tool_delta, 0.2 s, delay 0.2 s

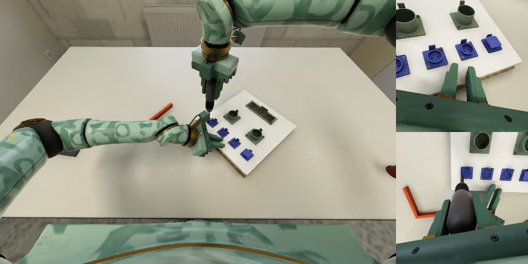R 41 315 344, 0 100 0, 82 1 -57, 34. L 81 466 244, 80 58 13, 16 0 -99, 15. Base. Head 0 58. Camera 513, 0 85 53, 100 0 0

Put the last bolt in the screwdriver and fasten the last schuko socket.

R500499481500500500466 L499500494500499499500 B500500500
